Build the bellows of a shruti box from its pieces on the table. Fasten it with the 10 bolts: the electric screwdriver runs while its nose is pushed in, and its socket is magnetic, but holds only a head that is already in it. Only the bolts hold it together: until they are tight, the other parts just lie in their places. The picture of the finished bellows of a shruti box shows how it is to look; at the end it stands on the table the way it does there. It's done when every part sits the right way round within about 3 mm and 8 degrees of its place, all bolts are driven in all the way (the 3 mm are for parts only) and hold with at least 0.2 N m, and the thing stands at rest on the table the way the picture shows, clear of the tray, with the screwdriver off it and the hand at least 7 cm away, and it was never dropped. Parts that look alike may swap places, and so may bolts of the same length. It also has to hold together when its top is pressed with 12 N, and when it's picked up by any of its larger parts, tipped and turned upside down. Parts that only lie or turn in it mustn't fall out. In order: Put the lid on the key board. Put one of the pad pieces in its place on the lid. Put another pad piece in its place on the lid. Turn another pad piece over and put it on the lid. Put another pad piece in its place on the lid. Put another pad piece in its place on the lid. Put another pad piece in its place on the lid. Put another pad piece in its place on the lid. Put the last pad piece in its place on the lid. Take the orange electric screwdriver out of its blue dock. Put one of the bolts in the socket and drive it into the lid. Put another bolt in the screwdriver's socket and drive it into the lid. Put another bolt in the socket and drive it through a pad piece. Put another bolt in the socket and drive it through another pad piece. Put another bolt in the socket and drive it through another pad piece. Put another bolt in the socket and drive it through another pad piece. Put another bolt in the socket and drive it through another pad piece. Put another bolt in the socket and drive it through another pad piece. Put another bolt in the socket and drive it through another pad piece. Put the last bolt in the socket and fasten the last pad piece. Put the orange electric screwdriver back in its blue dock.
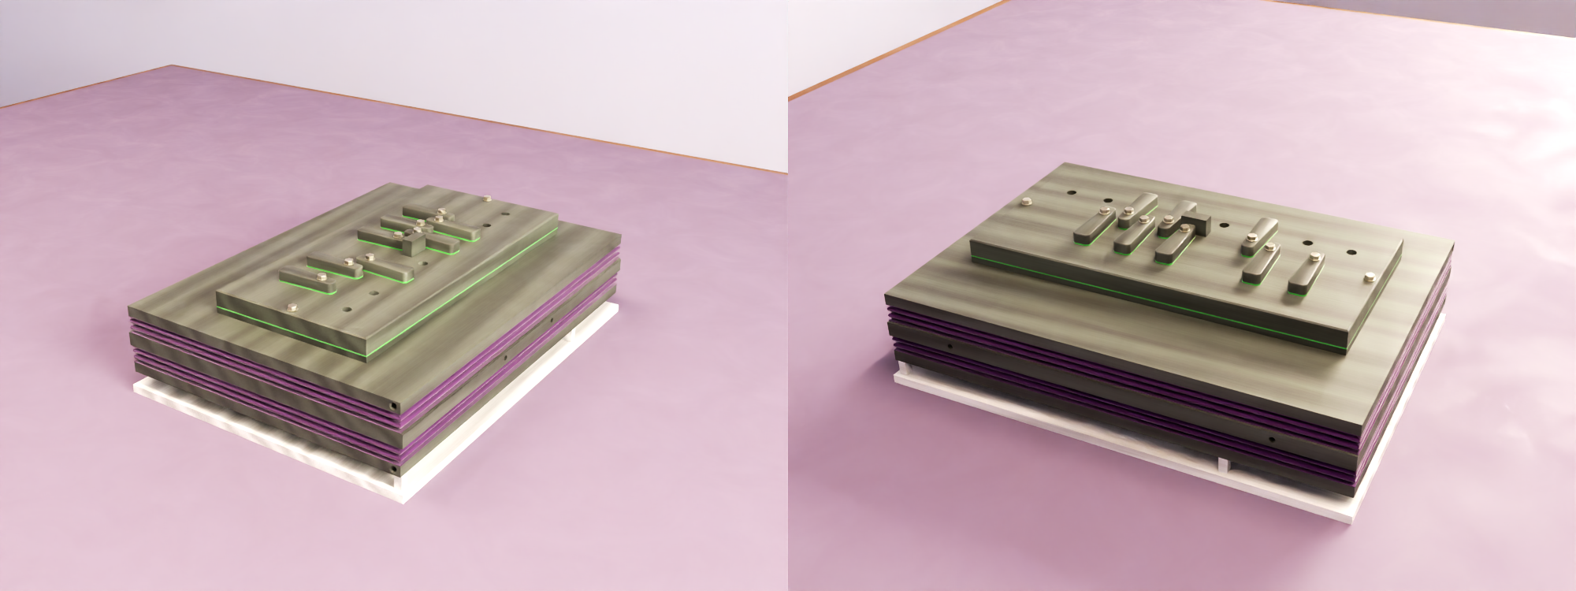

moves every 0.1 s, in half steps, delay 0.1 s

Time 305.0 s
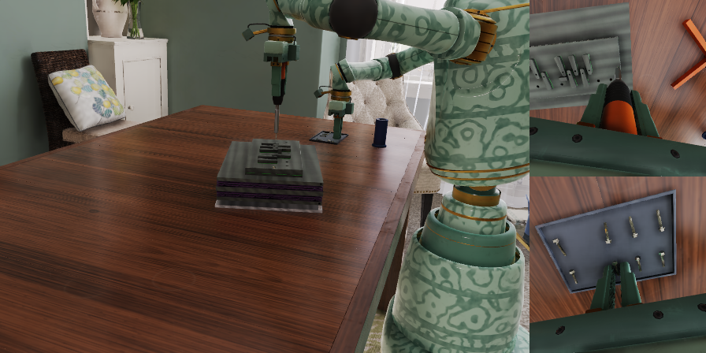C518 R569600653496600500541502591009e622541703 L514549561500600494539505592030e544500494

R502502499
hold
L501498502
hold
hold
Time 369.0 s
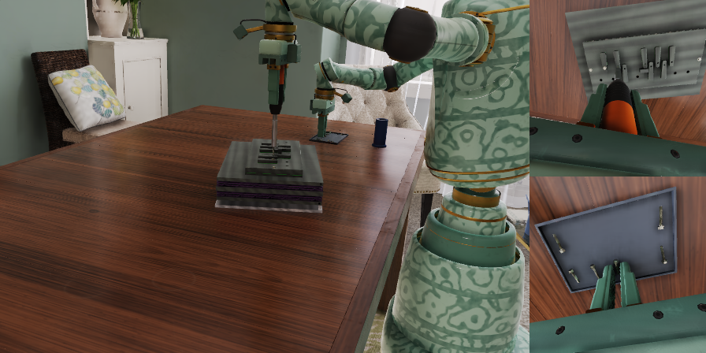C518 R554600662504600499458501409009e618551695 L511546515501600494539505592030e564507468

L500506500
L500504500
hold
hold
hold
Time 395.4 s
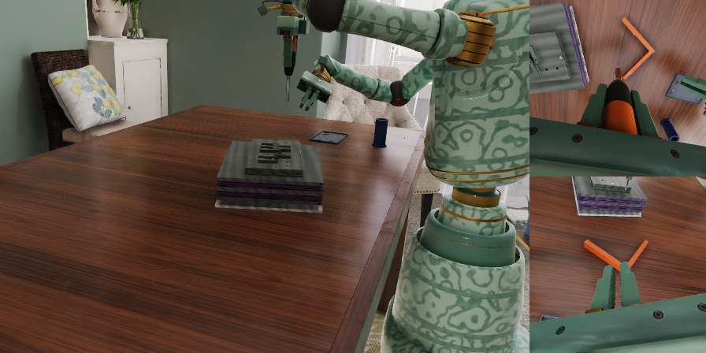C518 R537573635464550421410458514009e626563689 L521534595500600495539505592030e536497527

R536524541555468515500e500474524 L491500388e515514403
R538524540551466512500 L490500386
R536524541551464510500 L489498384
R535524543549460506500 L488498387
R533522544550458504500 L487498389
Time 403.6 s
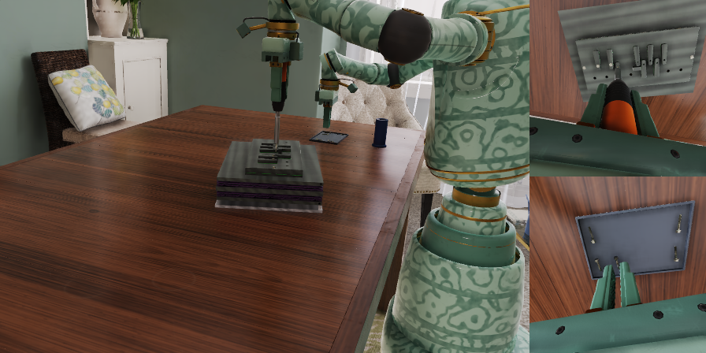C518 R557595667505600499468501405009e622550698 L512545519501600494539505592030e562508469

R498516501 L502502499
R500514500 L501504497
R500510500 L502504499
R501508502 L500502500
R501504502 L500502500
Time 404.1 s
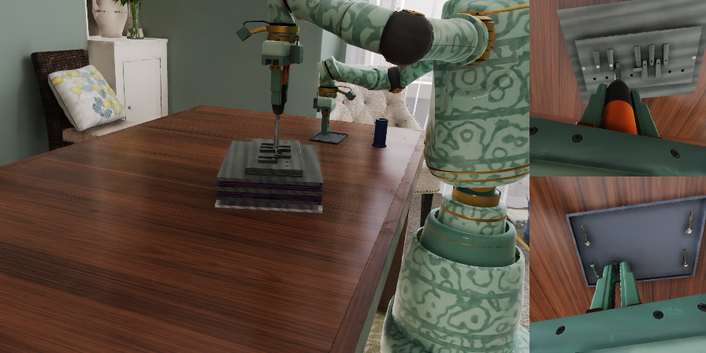C518 R557600668504600499468501405009e623552697 L512547519501600494539505592030e563508469

L502502499
R502500499
L503498501
L503498501
hold
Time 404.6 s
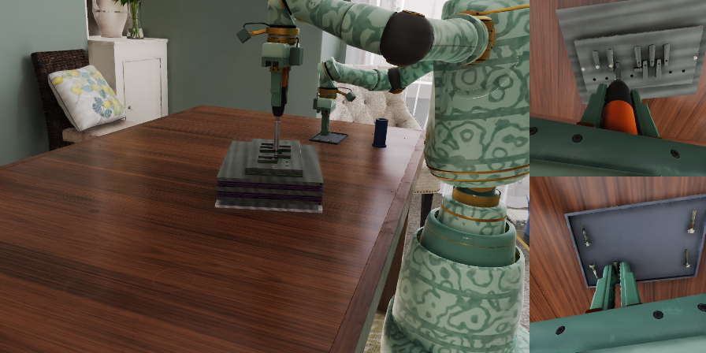C518 R557600668504600499468501405009e623553697 L512547519501600494539505592030e563509469

hold
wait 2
L502498499
L502502499
L502506499
L502510499
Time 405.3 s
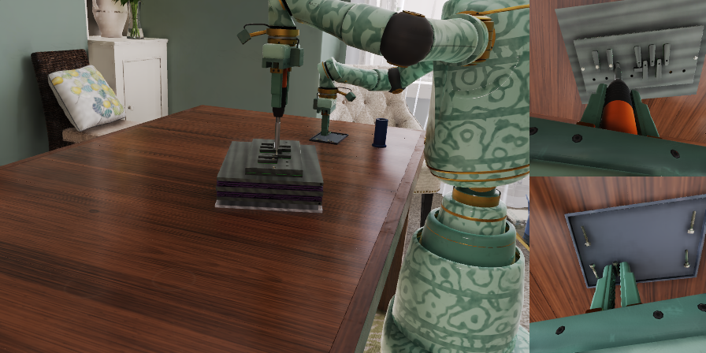C518 R557600668504600499468501405009e623553697 L513548519501600494539505592030e563509469

L502512499
L502514499
L502514499
hold
L500506500
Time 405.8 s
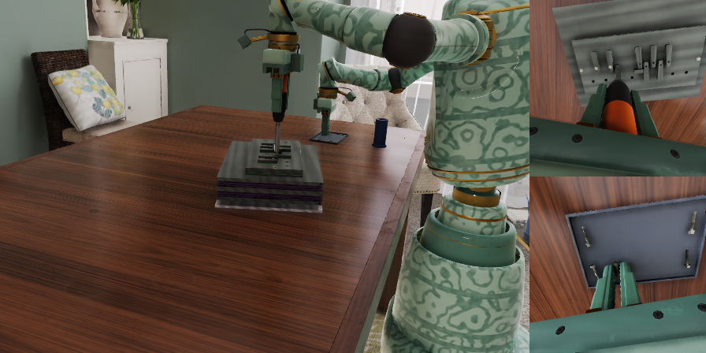C518 R557600668504600499468501405009e623553697 L513551519500600494539505592030e564510468

L500506500
hold
L502508499
hold
hold
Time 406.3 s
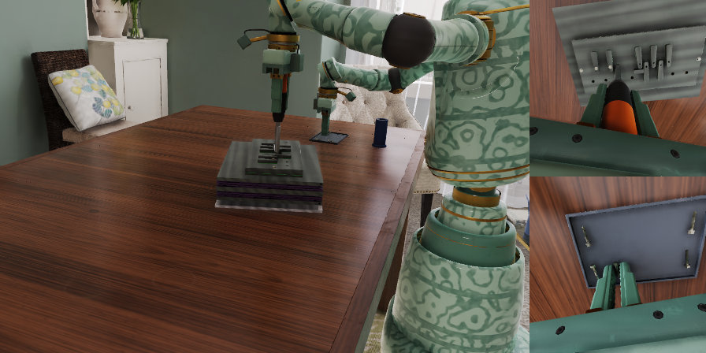C518 R557600668504600499468501405009e623553697 L513551519500600494539505592030e563510468

L500508500
hold
hold
hold
hold
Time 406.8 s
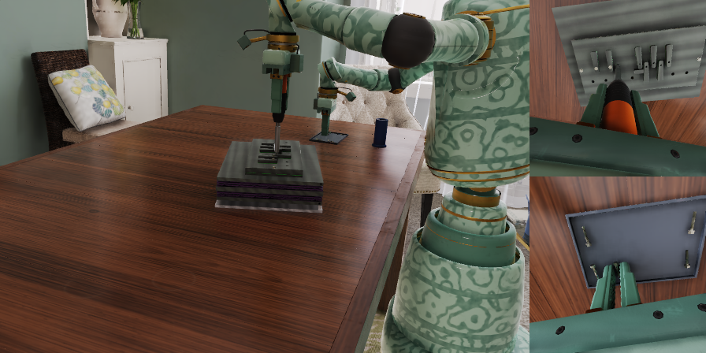C518 R557600668504600499468501405009e623553697 L513551519500600494539505592030e563510468

hold
hold
hold
hold
Le498518501
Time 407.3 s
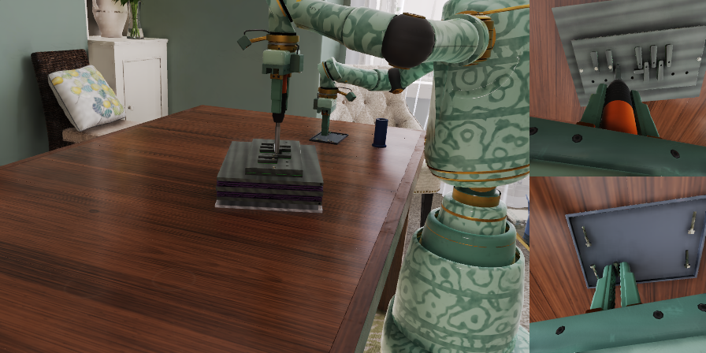C518 R557600668504600499468501405009e623553697 L513551519500600494539505592030e563510468

L502508499
hold
hold
hold
hold
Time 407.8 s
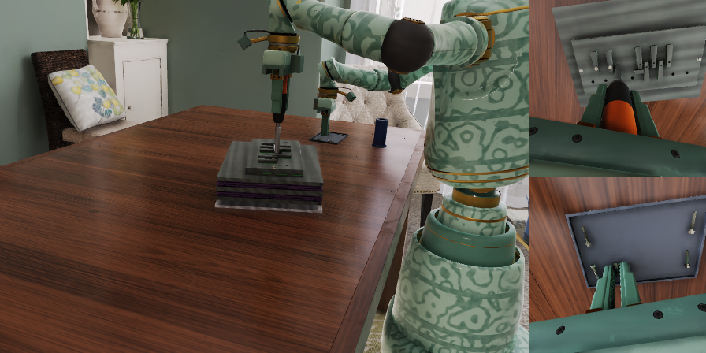C518 R557600668504600499468501405009e623553697 L513551519500600494539505592030e563512468

L500508500
hold
hold
hold
hold
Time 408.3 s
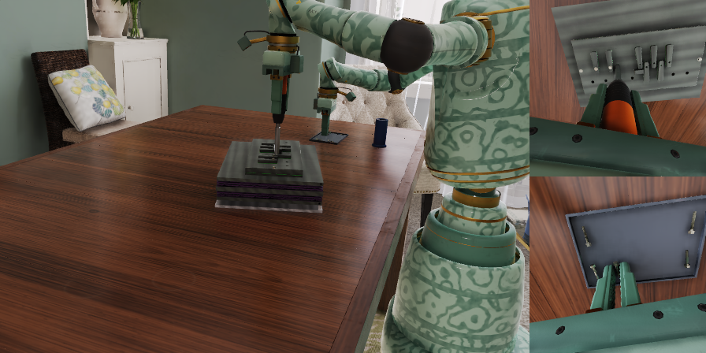C518 R557600668504600499468501405009e623553697 L513551519500600494539505592030e563512469

L502508499
hold
hold
hold
L500508500
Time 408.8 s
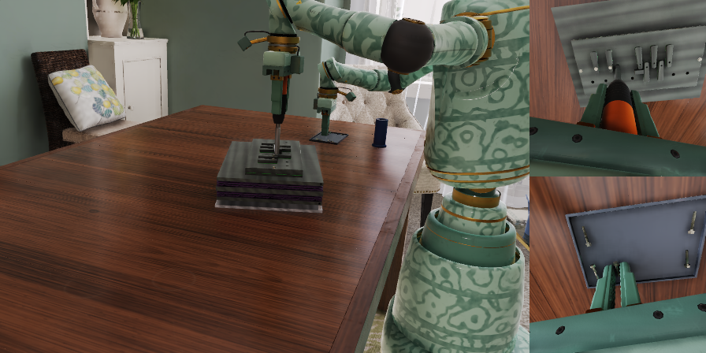C518 R557600668504600499468501405009e623553697 L513552519500600494539505592030e563512468

hold
hold
hold
hold
hold
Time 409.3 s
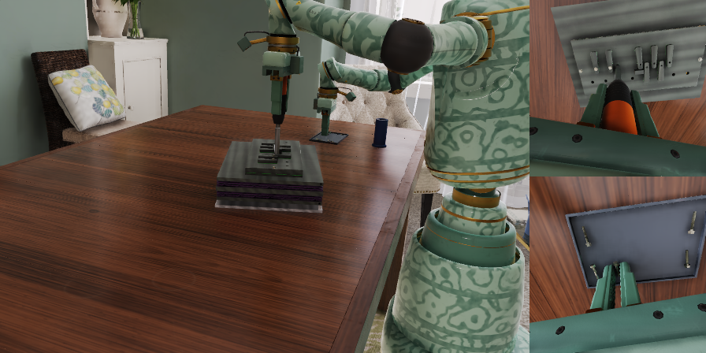C518 R557600668504600499468501405009e623553697 L513552519500600494539505592030e563512468

L500508500
hold
hold
hold
L502508499
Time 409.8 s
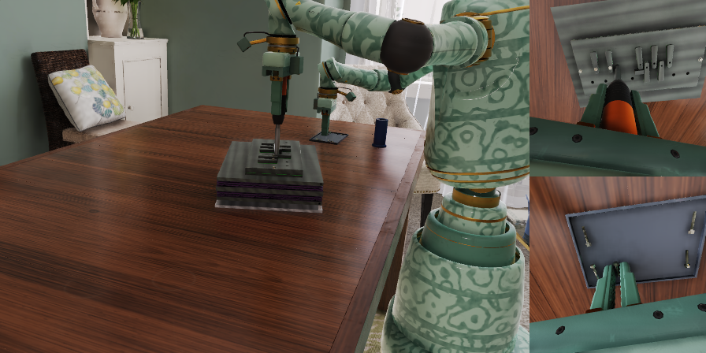C518 R557600668504600499468501405009e623553697 L513552519500600494539505592030e563512469

hold
R500500500500500500491
hold
hold
L500508500
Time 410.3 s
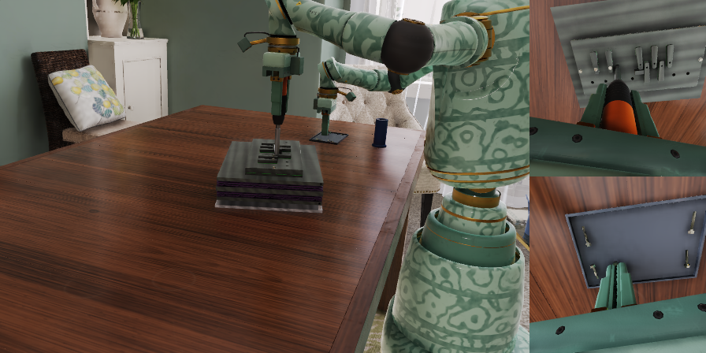C518 R557600668504600499468501405002e623553697 L513552519500600494539505592030e563512468

R500494500
R497474499500502500500
R492458493495506502500
R480454476483520506500
R470460459469536510500
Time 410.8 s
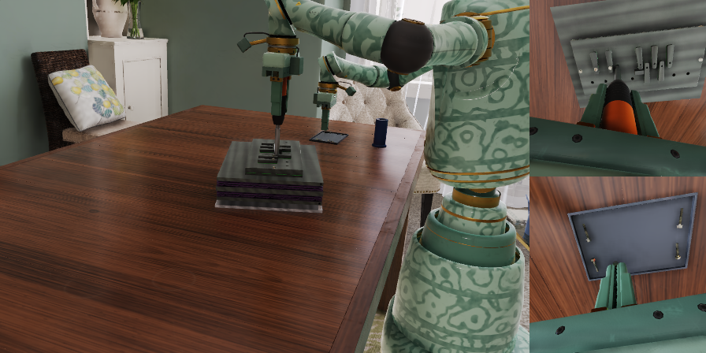C518 R555593666502600494462495408002e622550699 L513552519500600494539505592030e563512468

R464472446461546511500
R463482442458550510500e509526481
R463484442455548507500
R462484440451548504500
R462484440450548501500
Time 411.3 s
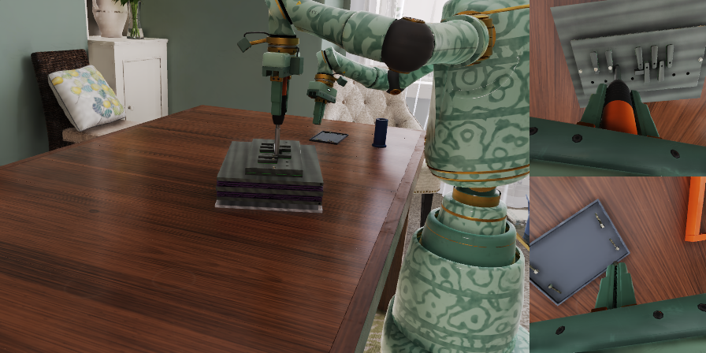C518 R546588651485590460429462440002e622555695 L513552519500600494539505592030e563512468

R460480441450546496500 L500508500
R461478443448542493500
R464478444446540492500 L502508499
R464480444444538488500
R464478444443534486500
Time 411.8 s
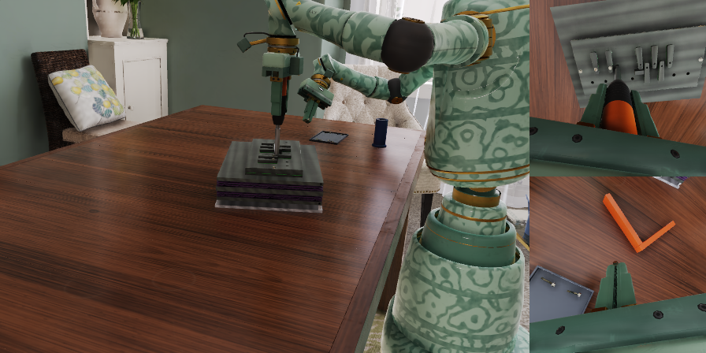C518 R538583637471568433414451488002e623561689 L513552519500600494539505592030e563512468

R463478442442530483500e497536451
R464478444441528481500
R462478445440526479500
R463476448442522478500
R468478453447516480500
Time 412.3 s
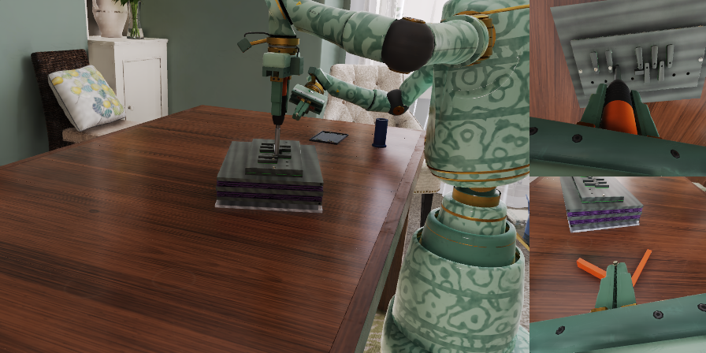C518 R528577621460533414409473532002e621569677 L513552519500600494539505592030e563512468

R475482463455510483500
R481488473466506487500
R487492482475504489500
R492496486483504492500
R493496490489502496500
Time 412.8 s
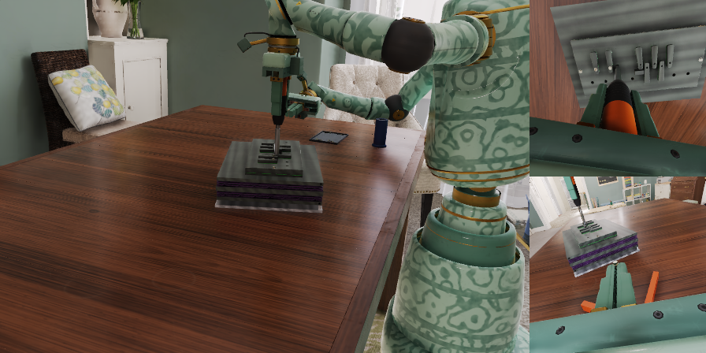C518 R523573613456508410410499544002e618573666 L513552519500600494539505592030e563512468

R497498493495500498500
R498498496497500499500
R499498498
hold
hold
hold
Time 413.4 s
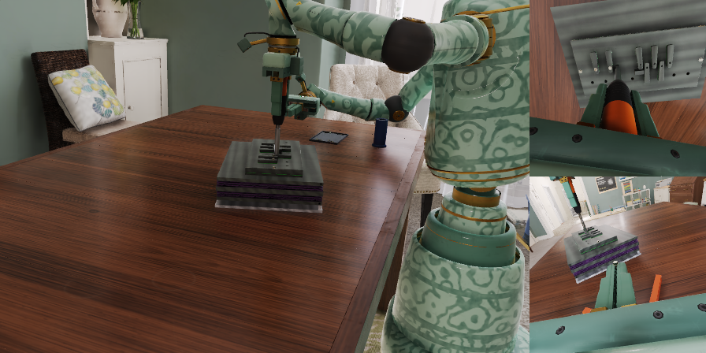C518 R522573612456506410410502544002e618573665 L513552519500600494539505592030e563512468

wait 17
L502498499
L502484499
L503468501
L505454506
L507452541
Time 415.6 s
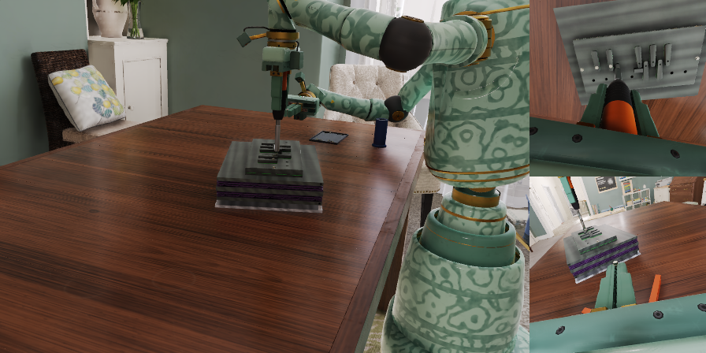C518 R522573612456506410410502544002e618573665 L513548519501600494539505592030e563511469

L509460577
L509472601
L511480611
L514486614
L514486614e448492574
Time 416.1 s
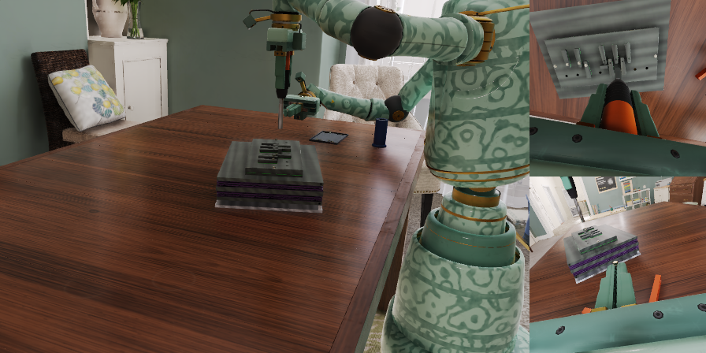C518 R522573612456506410410502544002e618573665 L515540541501600494539506592030e552507479

L513486611
L512486609
L511484607
L511484607
L511488607
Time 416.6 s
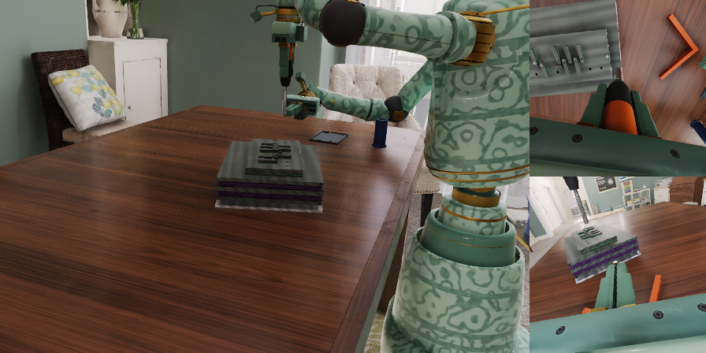C518 R522573612456506410410502544002e618573665 L518537570501600493539506592030e541503501

L510490605e479494593
L510488605
L514488603
L515490601
L514494595
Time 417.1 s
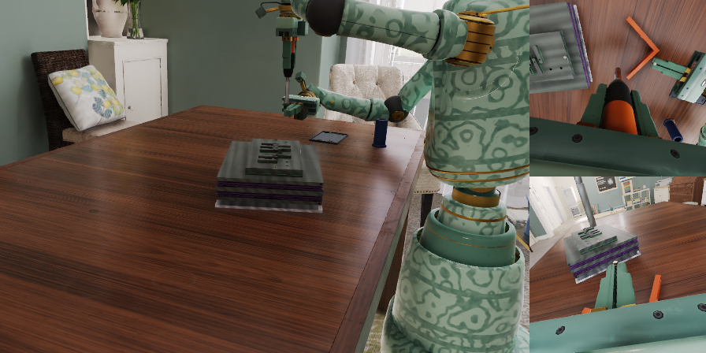C518 R522573612456506410410502544002e618573665 L521535598501600493539506592030e536499526

L510498575
L507500554e506508552
L503500536
L503502525
L503500516
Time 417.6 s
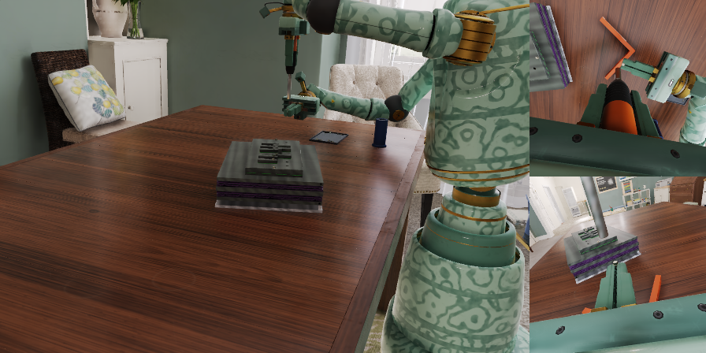C518 R522573612456506410410502544002e618573665 L523535614500600494539506592030e537499543

L502498510
hold
L503498501
L502498499
hold
hold
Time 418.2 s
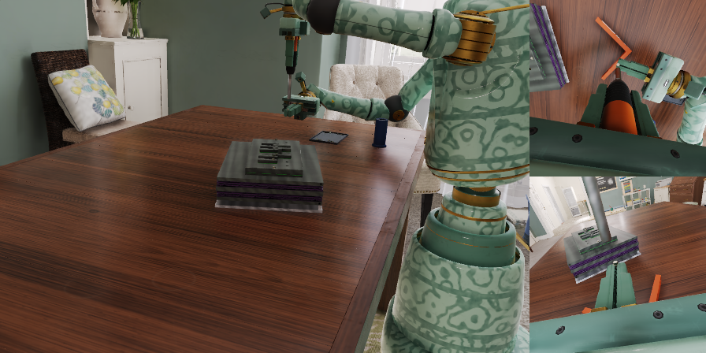C518 R522573612456506410410502544002e618573665 L524535615500600494539505592030e538499545

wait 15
R502494499
R502486499
R500480500
R501476497
R502476499
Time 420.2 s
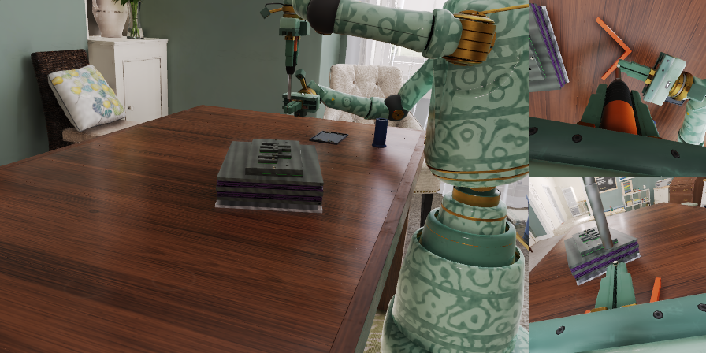C518 R522570612456506410410502544002e618572666 L524535615500600494539505592030e538499545

R502480499
R502484499
R502486499
R503486501
R502484499
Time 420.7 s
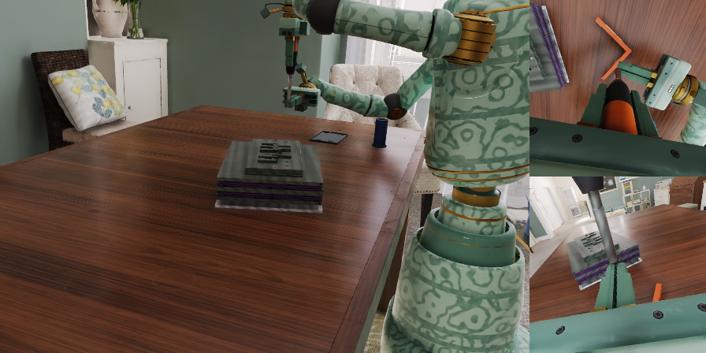C518 R522566612456506410410502544002e617571668 L524535615500600494539505592030e538499545

R502484499
R502482499498500501500
R502484499
hold
hold
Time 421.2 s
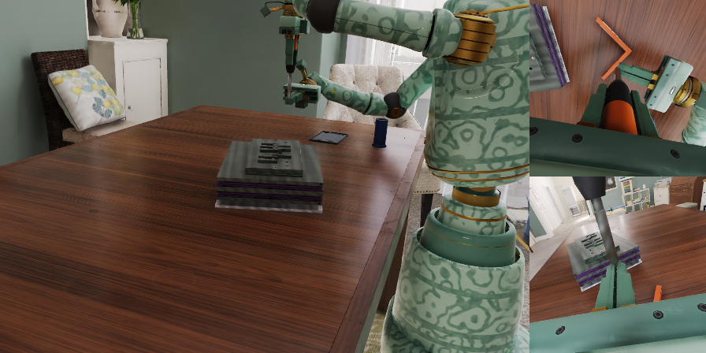C518 R522564612456507411410502544001e617571668 L524534616500600494539505592030e538498545

R500496500
R500500500
R502504499
R502504499
R502502499
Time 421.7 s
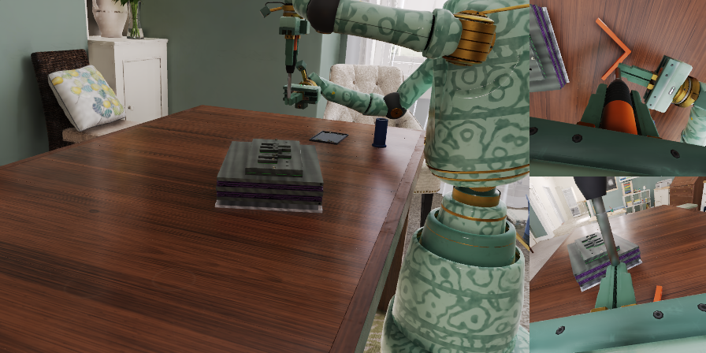C518 R522564612456506410410502544002e617571668 L524535616500600494539505592030e538498545

hold
hold
hold
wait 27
R502498499500500500515
R502498499500500500512
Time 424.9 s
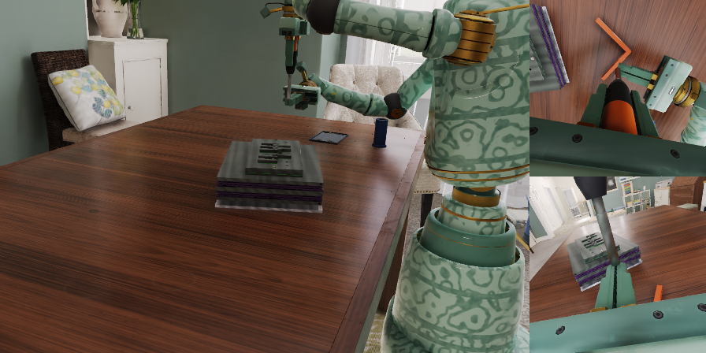C518 R522565612456506410410502544004e617571668 L524535616500600494539505592030e538499545

hold
hold
R503500501
R509498516
R519496533499500498496
R530502548505502487500
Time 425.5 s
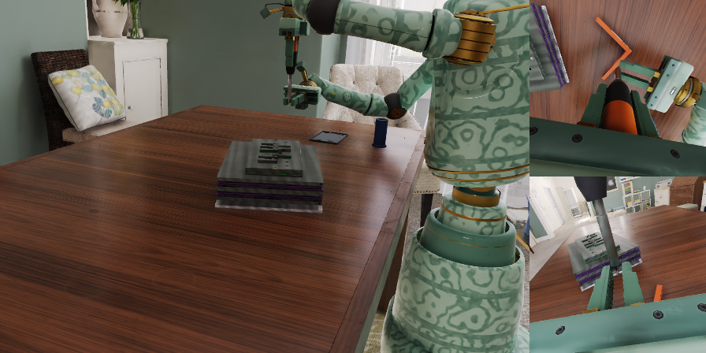C518 R523564614456506410410502544009e619571670 L524535615500600494539505592030e538499545

R534512555513504470500
R533522549519508454500 L499494483
R529528535521512444500 L495492460
R525530526524516441500 L492488433
R525530526527520439500e486452550 L491486412
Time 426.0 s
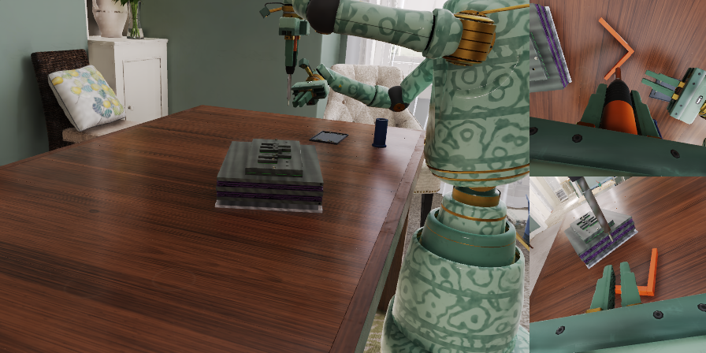C518 R531569625456529415417523551009e623566684 L523535612500600494539505592030e537498542

R528528527528524441500 L488488396
R530528528527528444500 L485492390
R530526528528530446500 L484498391e509510404
R530526528531534447500 L485504395
R528526529532536450500 L487504394
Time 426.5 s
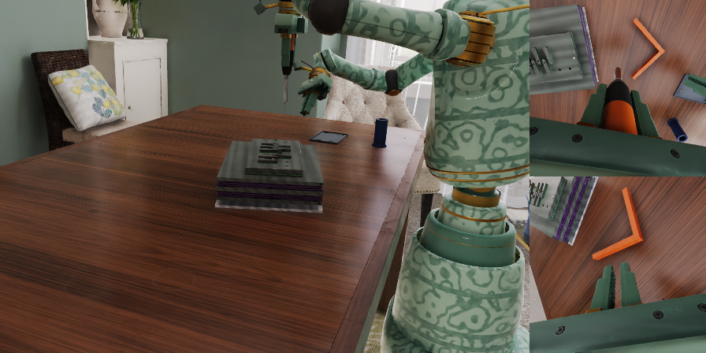C518 R539576632465569436450544575009e620553695 L519533586500600495539505592030e537499517

R528526529534540454500 L488502391
R529526531536542459500 L490498390e529512414
R529526531538542463500 L490498390
R529524531535540466500 L485502390
R526516528531538473500 L481506390
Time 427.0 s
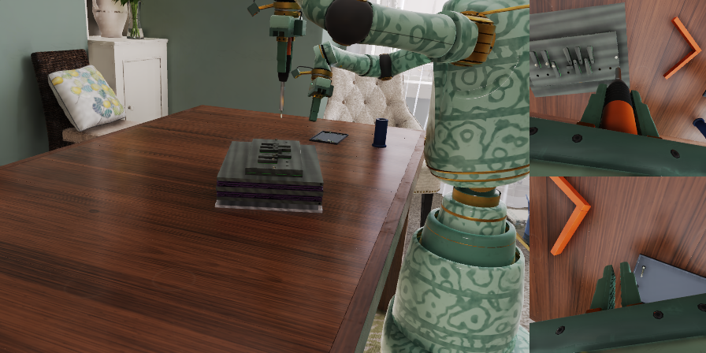C518 R546584640482594472497528596009e612540697 L516534559500600495539505592030e543502494

R521512521527530481500 L484514402
R513508514520522486500 L489520417
R509506509514514492500 L492524440
R507502506508510494500 L494526457
R506500504505506498500 L497522473
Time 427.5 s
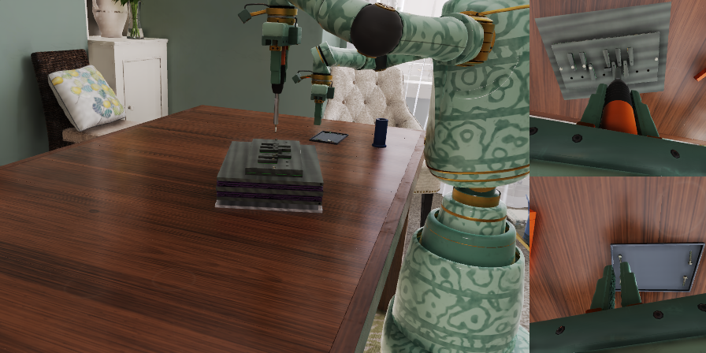C518 R551587645495600497525504597009e605533695 L512539534501600494539505592030e554507478

R505500502504504498500 L498516481
L501510487
R503500501502500499500 L500508491
R500500500
hold
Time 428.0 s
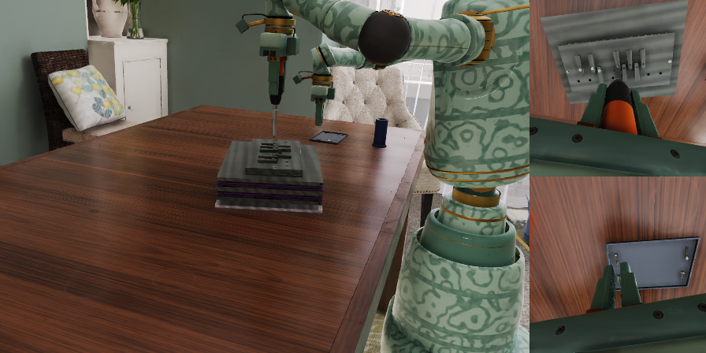C518 R552588646496600500527501596009e605532695 L511543530501600494539505592030e555509476

hold
hold
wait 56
R504502500 L502498499
R510518498500504500500 L503502501
R514534498500506500500 L503506501
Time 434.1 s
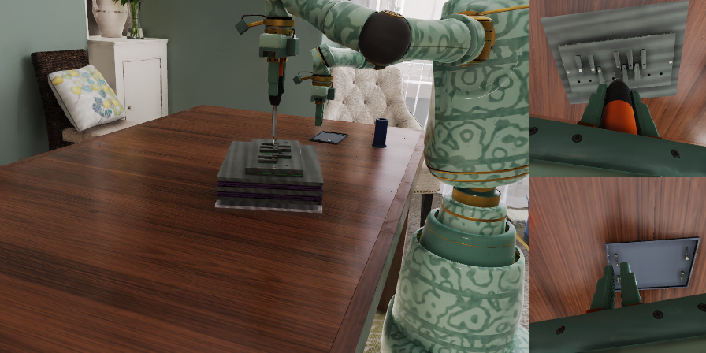C518 R552589645496600500528501596009e605533695 L511544530501600494539505592030e555509476

R515542495500506500500 L503508501
R513538494500506500500 L503506501
R509528496 L503502501
R505518498 L501502502
R502514499 L501502502
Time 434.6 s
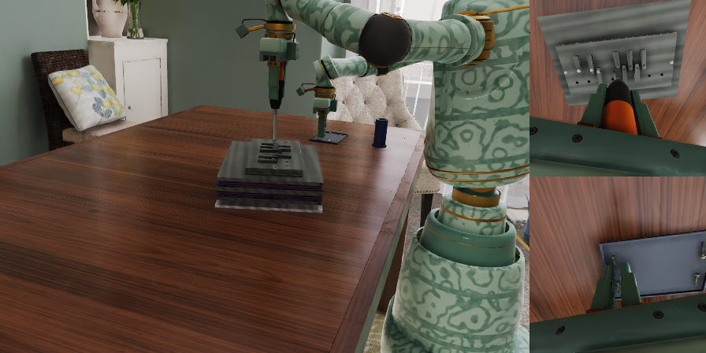C518 R555598644496600500532501595009e607538694 L511546531501600494539505592030e556510476

R500512500 L503502501
R500508500 L502502499
R500504500 L502502499
L502502499
L504502498
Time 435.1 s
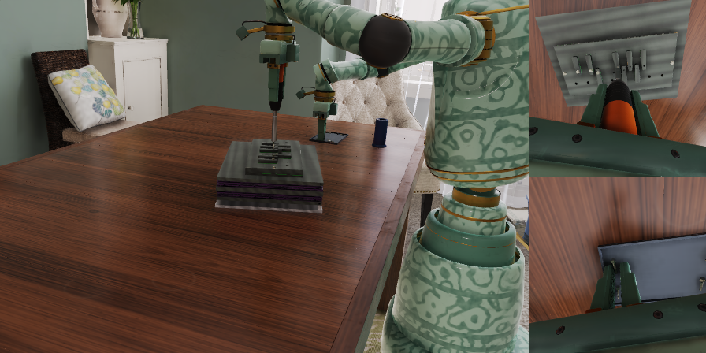C518 R554600644496600500532501595009e607539694 L511547531500600494539505592030e556510476

hold
R502500499 L502504499
hold
hold
L502502499
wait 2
L502500499
L502496499
L502496499
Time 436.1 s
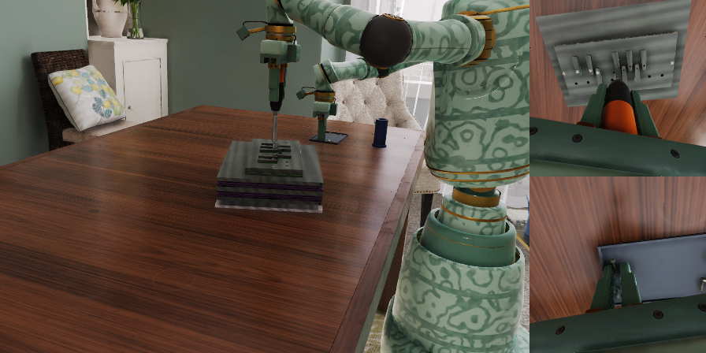C518 R554600644496600500532501595009e607539694 L511547531500600494539505592030e556510475

hold
hold
L502500499
L502502499
L502502499
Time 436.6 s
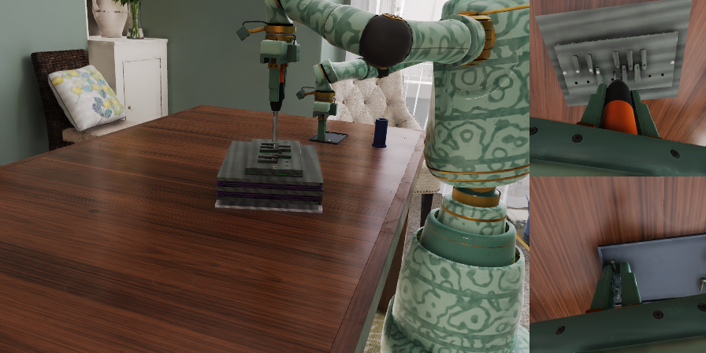C518 R554600644496600500532501595009e607539694 L512547531501600494539505592030e556510475

hold
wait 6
L502500499
L502504499
L501508497
L501510497
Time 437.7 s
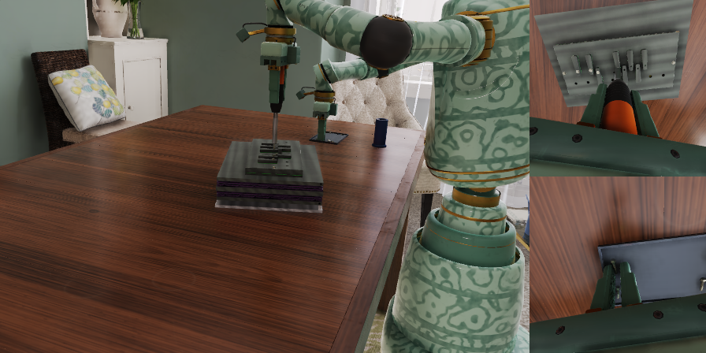C518 R554600644496600500532501595009e607539694 L512548530500600494539505592030e556511475

L502512499
L500512500
L502514499
hold
L500506500
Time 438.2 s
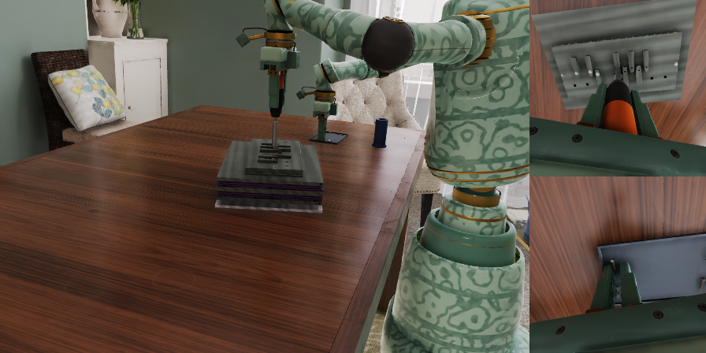C518 R555600644496600500532501595009e607539694 L512551530500600494539505592030e557512475

L500506500
hold
L502508499
hold
L500508500
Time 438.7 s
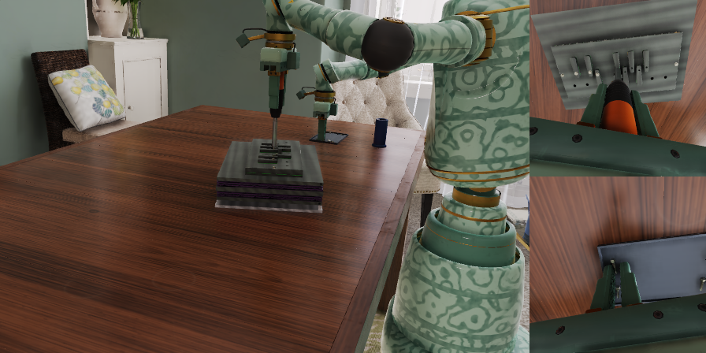C518 R555600644496600500532501595009e607539694 L512551530500600494539505592030e557512475

hold
hold
L502508499
hold
hold
